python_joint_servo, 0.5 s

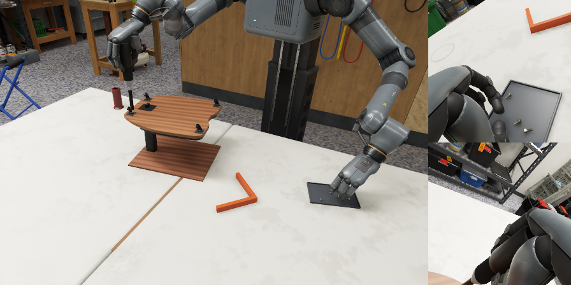R joints 51 29 -34 90 20 -89 55, 704 -138 1110, 7 0 -100, 97 -23 7, 17, tips 8 28 122, 25 63 124, 6 61 124, -14 43 56. L joints -23 48 5 98 71 -45 -16, 405 472 794, -5 -22 -97, -100 9 3, 0, tips 17 -35 107, 25 -58 108, 6 -44 75, -13 -40 66. Torso joints 740. Base. Camera 1197 638 1406, -64 -55 -54, -66 75 2
right.servo_j([0.884, 0.505, -0.586, 1.570, 0.348, -1.555, 0.953])
right.gripper.move(0.017)
right.move_thumb(0.008, 0.028, 0.122)
right.move_index(0.025, 0.063, 0.124)
right.move_middle(0.006, 0.061, 0.124)
right.move_ring(-0.014, 0.043, 0.056)
left.servo_j([-0.394, 0.838, 0.084, 1.707, 1.232, -0.790, -0.272])
left.gripper.move(0.000)
left.move_thumb(0.017, -0.035, 0.107)
left.move_index(0.025, -0.058, 0.108)
left.move_middle(0.006, -0.044, 0.075)
left.move_ring(-0.013, -0.040, 0.066)
torso.move(0.740)
base.move(0.000, 0.000, 0.000)

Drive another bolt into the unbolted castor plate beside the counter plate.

right.servo_j([0.874, 0.506, -0.587, 1.569, 0.345, -1.546, 0.951])
right.gripper.move(0.002)
right.move_thumb(0.018, 0.062, 0.109)
right.move_index(0.023, 0.044, 0.116)
right.move_middle(0.006, 0.045, 0.116)
right.move_ring(-0.013, 0.043, 0.056)
left.move_thumb(0.018, -0.035, 0.107)
left.move_index(0.025, -0.059, 0.108)
